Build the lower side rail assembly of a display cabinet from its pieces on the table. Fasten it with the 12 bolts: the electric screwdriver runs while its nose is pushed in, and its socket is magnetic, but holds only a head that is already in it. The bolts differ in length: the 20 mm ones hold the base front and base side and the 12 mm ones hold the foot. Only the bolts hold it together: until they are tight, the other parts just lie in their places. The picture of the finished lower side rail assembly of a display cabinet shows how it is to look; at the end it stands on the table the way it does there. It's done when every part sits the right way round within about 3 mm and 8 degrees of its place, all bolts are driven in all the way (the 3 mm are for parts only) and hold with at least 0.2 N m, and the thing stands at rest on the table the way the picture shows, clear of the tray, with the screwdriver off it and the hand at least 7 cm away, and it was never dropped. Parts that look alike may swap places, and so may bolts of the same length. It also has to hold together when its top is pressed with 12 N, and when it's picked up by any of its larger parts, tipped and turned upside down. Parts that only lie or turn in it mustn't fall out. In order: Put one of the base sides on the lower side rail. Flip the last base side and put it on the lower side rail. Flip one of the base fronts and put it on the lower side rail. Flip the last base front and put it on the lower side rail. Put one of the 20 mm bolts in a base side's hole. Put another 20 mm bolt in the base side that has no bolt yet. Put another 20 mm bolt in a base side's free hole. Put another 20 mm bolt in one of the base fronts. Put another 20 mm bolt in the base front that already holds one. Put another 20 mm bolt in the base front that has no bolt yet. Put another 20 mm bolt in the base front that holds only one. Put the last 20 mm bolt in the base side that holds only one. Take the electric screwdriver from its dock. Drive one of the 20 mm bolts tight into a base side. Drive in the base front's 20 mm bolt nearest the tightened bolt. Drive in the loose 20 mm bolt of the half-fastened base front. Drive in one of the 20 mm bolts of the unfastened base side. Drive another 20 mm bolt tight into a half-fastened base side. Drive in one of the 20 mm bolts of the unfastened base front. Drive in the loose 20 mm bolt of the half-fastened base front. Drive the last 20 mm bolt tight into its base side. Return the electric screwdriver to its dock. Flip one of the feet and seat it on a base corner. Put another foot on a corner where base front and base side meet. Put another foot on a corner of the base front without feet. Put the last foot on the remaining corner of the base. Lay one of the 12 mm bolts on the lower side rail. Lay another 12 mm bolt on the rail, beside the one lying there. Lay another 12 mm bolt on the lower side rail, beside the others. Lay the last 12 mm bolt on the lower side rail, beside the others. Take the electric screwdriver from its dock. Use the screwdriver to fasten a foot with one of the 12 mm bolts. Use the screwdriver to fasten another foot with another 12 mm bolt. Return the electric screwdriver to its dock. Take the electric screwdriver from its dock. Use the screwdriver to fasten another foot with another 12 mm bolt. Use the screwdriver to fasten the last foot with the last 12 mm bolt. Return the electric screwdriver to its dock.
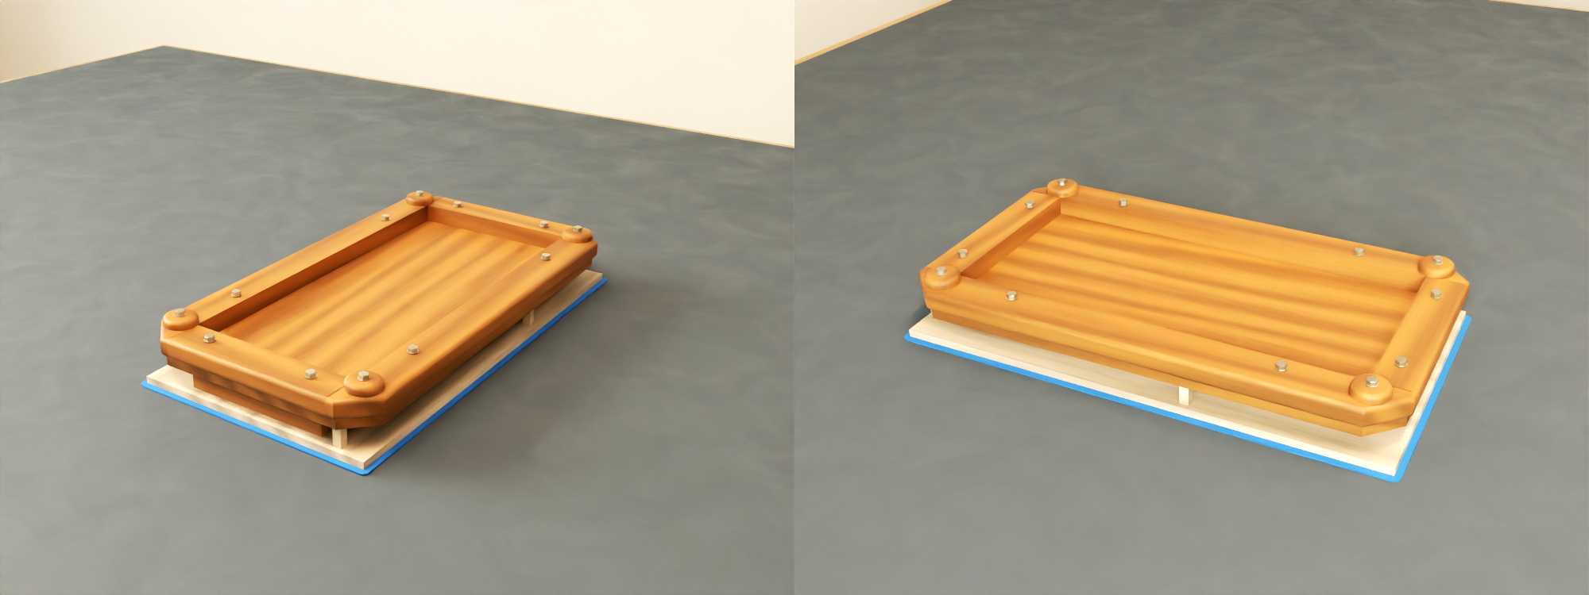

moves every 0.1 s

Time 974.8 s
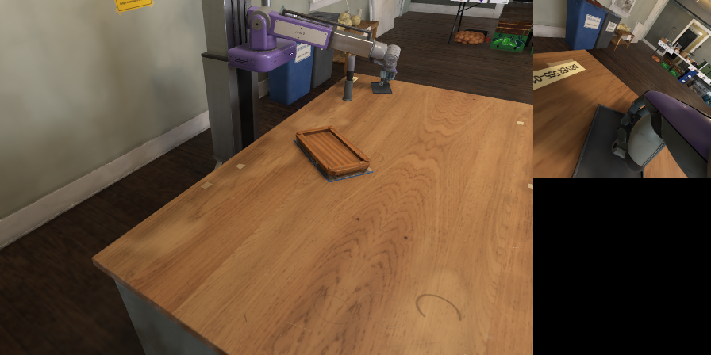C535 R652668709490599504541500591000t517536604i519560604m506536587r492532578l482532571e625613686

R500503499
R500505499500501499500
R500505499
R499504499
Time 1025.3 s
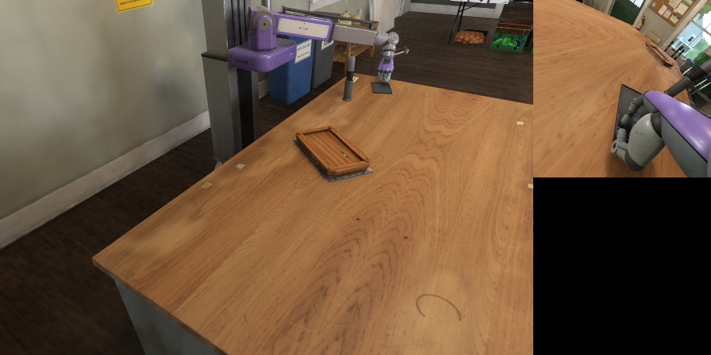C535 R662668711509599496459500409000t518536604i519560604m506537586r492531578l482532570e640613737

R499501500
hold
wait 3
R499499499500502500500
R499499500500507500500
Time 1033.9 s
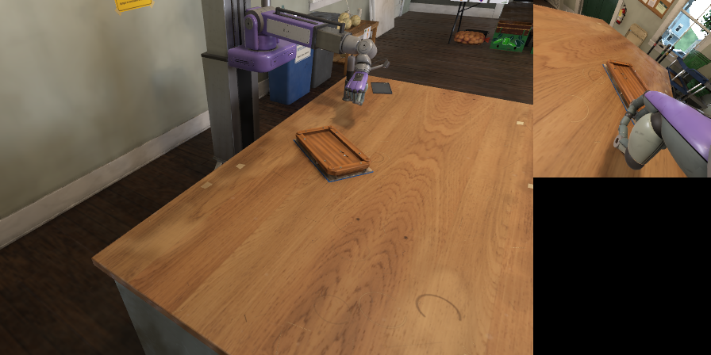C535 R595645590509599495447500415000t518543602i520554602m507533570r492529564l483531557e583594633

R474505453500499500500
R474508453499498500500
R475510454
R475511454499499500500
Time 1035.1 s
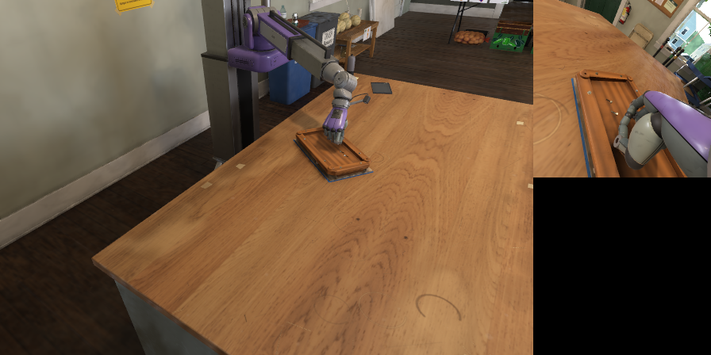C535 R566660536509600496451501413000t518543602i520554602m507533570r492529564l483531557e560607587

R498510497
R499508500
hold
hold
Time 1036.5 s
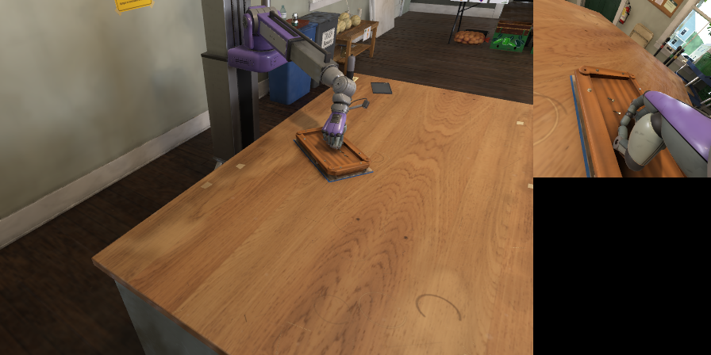C535 R565664535509599495451500413000t518540603i520557603m507533574r492529567l483531559e560610586

Rt500497501m500502511l500501509
Rt500496501i499503501m500501504r499501505l500500504
Rm500501503r499502505l499501507
Rm500501503r499501503l500500502
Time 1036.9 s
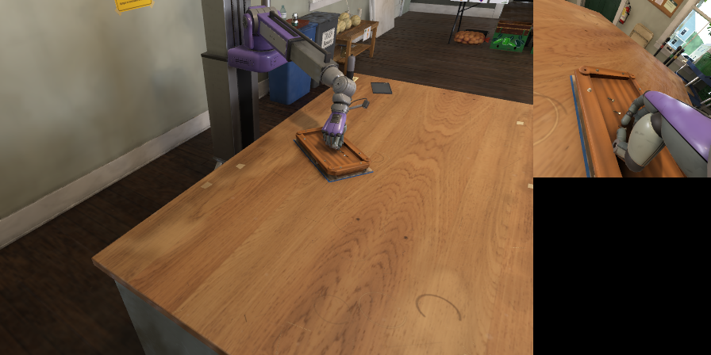C535 R565664535509599495451500413000t518537604i519560604m507534582r491530576l482531567e560610586

Rm500501504r500501503l500501502
Rt500498500i500501500l500501502
R500498501m499501503
R500496501t500497500l500500503
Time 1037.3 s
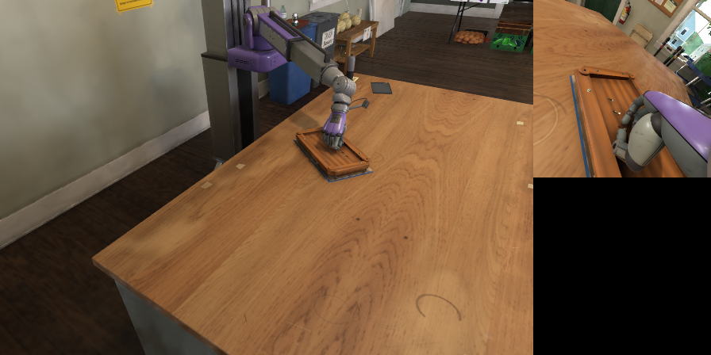C535 R565664535509599495451500413000t517536603i519561604m507535585r492531578l482532569e560610586

R500493501
R500490501l500500501
R500487501
R499488500t500500501
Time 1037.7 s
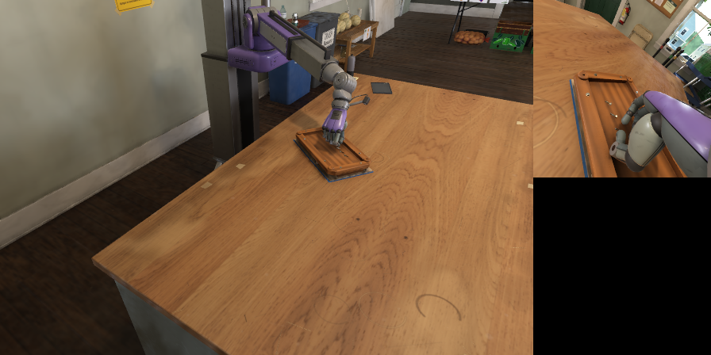C535 R565660536509599495451500413000t518533604i519561604m506536587r492531578l482532570e560607586

Rt500501500
hold
hold
R500499501
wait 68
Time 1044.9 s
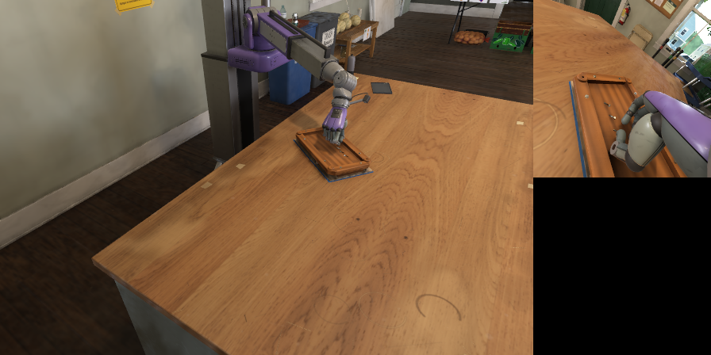C535 R565659535509599495451500413000t518534604i519561604m506536587r492531578l482532570e560606586

R502492504500499500500t500501500i500499500
R505482509500497500500t500500501i499500500
R511474521500495500500t500501500i500499500
R517473533500492500500t500503499i500497499m500500499r500500499l501500500
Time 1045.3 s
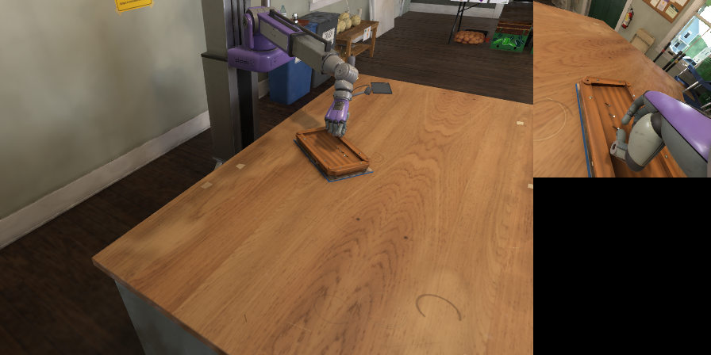C535 R569651541509599496456500410000t518535604i519561604m506536587r492531578l482532570e561601590

R522473542500490500500t500505497i501495497m501498496r500499496l501499496
R523475544500490501500t500506497i501495497m501498496l502499496
R524476545501490501500m500498496r500499496l502499496
R524478546501489500500t500503499i500497499m500498496r500499496l502500496
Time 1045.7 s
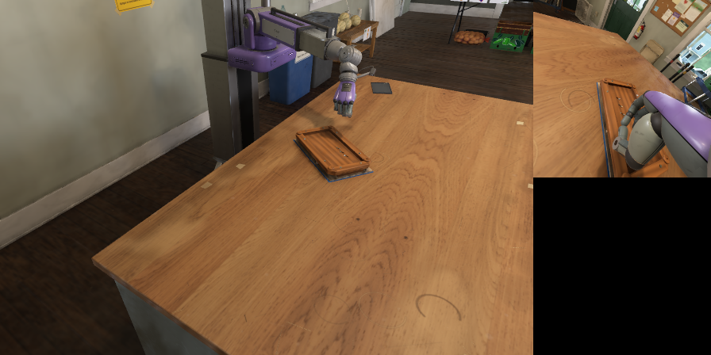C535 R578642559508600497469500405000t518541601i520555601m507534582r492530574l483531565e565592607

R523480547501489500500t500502500m500498496r500499496l501499496
R524482548501489500500t500502500i500497500m500499496r500499496l501499496
R525485549501489501500t501503499i501497499m500499496r500499496l500499496
R526487549501488501500t501503499m500499496r500499496
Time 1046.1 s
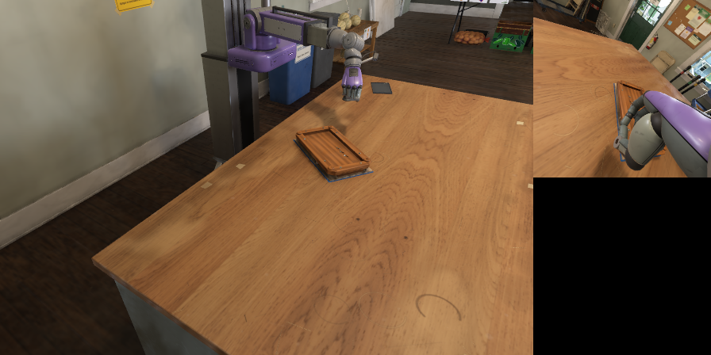C535 R588635579508600498484500401000t518542602i520554602m507532577r492529570l484530560e569586625

R526490550501488501500t501504499i501497498m500499496r500499496
R526493549501488500500m500500496r500499496l500501499
R526495549501489500500r500500496l500501499
R526497549501488500500m500500497l500501499
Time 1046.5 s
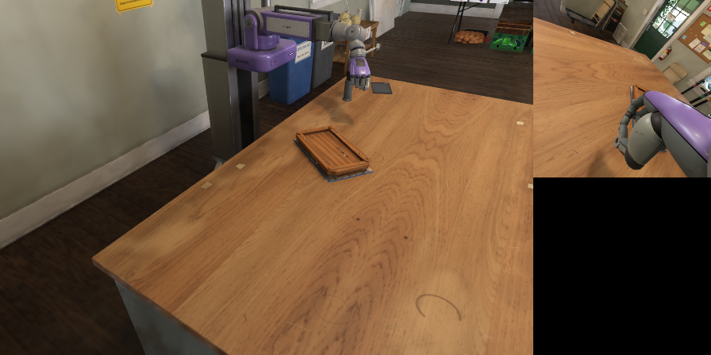C535 R599632599507600500501500400000t518543602i520554602m507532573r492528566l483530558e573583642

R526499549500488500500m500501498
R526500548500488500500m500501498r500501498
R526500549501488501500m500501498r500501498l501500500
R526499549501489501500r500501498
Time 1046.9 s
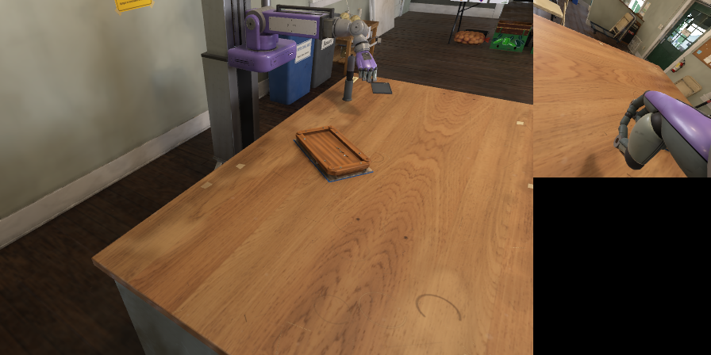C535 R610632619505600500518499402000t518543602i520554602m507533570r492529565l483531557e577583658

R526499549501489500500
R526500548501488500500
R526501549501488500500
R527501549501488501500
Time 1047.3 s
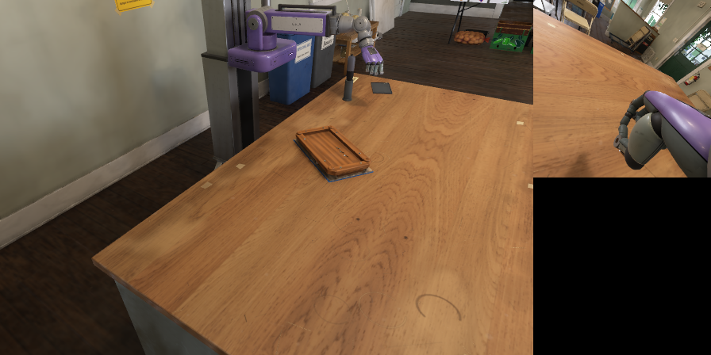C535 R619632637504600501531499405000t518543602i520554602m507533570r492529564l483531556e582583673

R527501550501488501500
R527500550500488500500
R526501550500489500500
R526503549501489500500
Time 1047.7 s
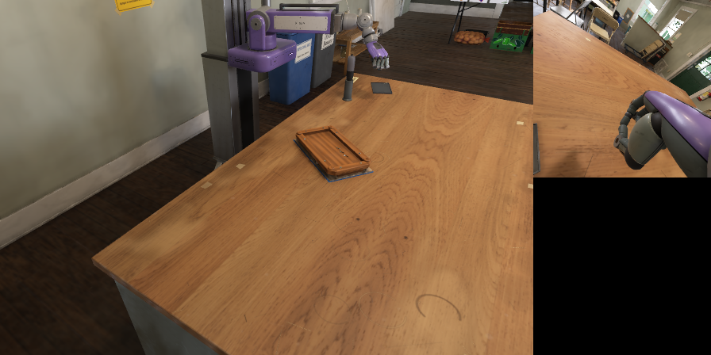C535 R631633660503600501548499412000t518543602i520554602m507533570r492529564l483531556e588583688

R526507548501488500500
R526510547501488500500
R525514547500489500500
R524517546500489500500
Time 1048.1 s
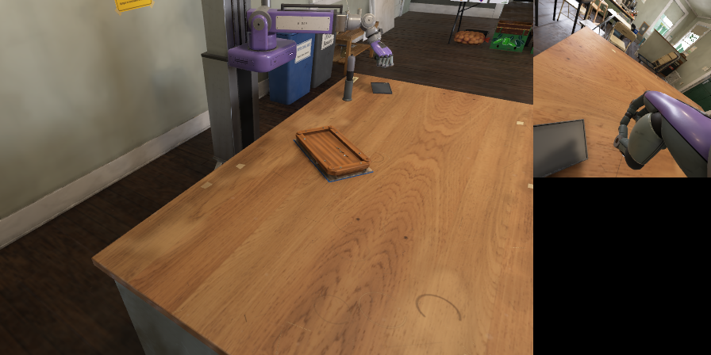C535 R642638680502600501561499421000t518543602i520554602m507533570r492529564l483531556e595586701

R524521545500489500500
R523523543501489500500
R523526543501490500500
R522528542500490500500
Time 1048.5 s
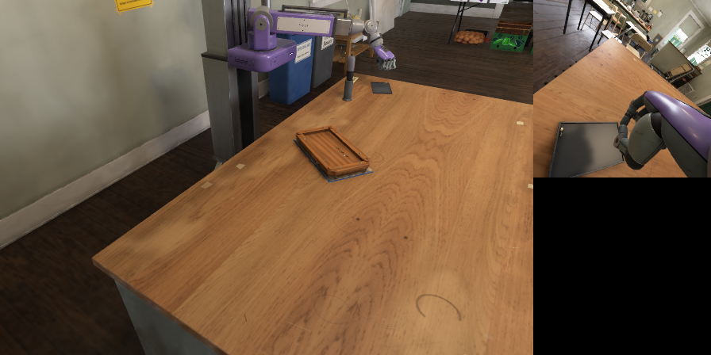C535 R651648698501600500572500431000t518543602i520554602m507533570r492529564l483531556e602594713

R522530541500490500500
R521531540500490500500
R518529535501492500500
R515525527501494500500
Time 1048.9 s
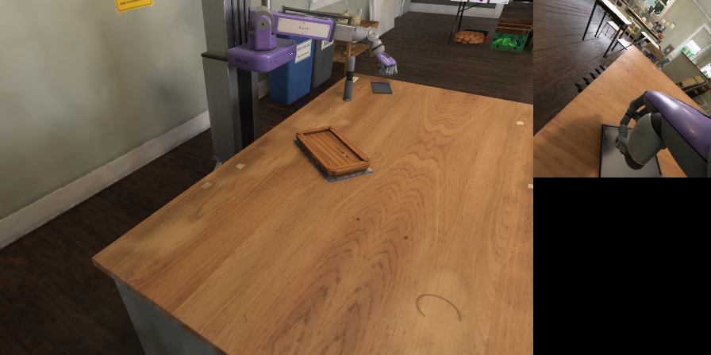C535 R659660714500600500580500440000t518543602i520554602m507533570r492529564l483531556e609604725

R510521517501496500500
R505517508
R500512502500499500500
R499505500
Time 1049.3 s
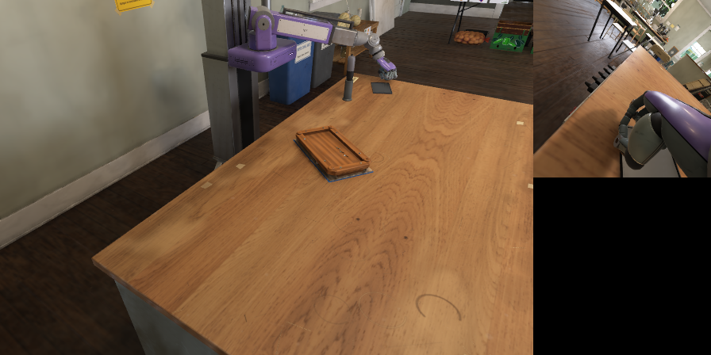C535 R661667717500600500582500443000t518543602i520554602m507533570r492529564l483531556e612611728

hold
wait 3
R499500499
R499504499
R499506497
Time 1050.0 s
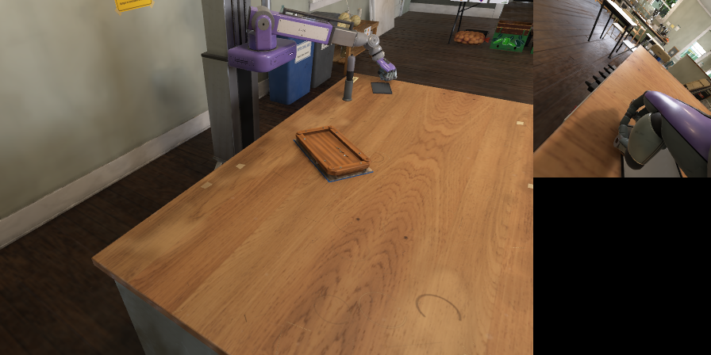C535 R661667717500600500582500443000t518543602i520554602m507533570r492529564l483531556e612612728

R498504496
R496501494
R495499494
R495499494
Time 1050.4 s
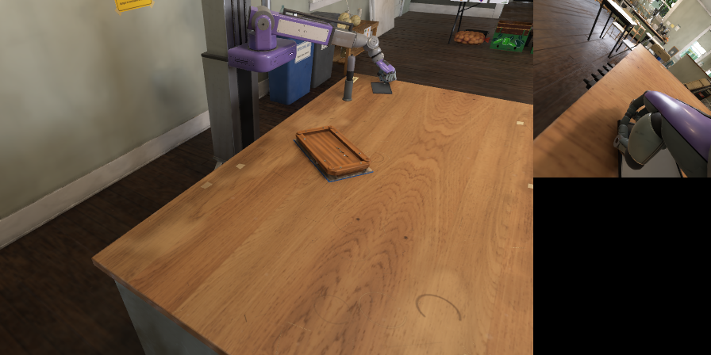C535 R660669715500600500582500443000t518543602i520554602m507533570r492529564l483531556e611613726

R495499494
R495499494
R495499493
R495499493
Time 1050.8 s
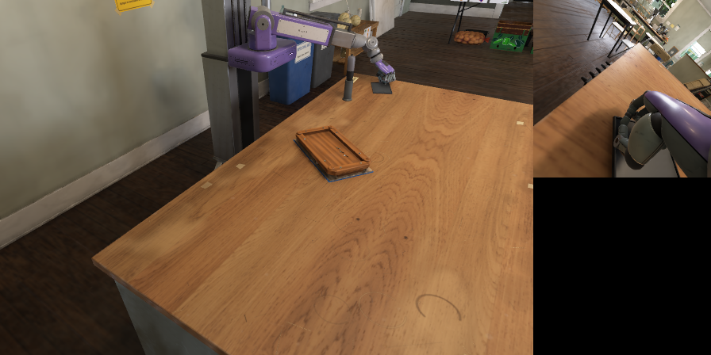C535 R658669712500600500582500443000t518543602i520554602m507533570r492529564l483531556e609613724

R495499494
R496498495
R497494496
R498488498
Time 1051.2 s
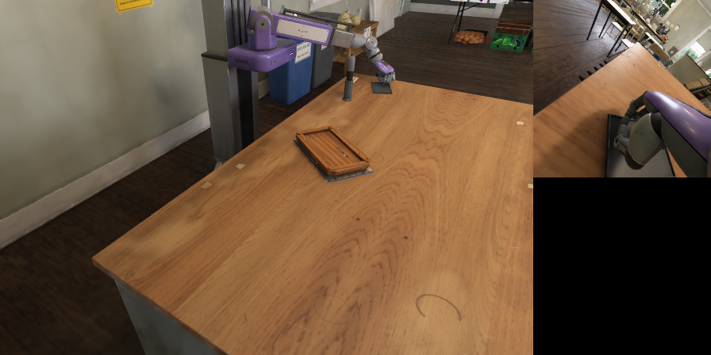C535 R657667710500600500582500443000t518543602i520554602m507533570r492529564l483531556e608612722

R499484500
R500484501
R500490501
R500496500
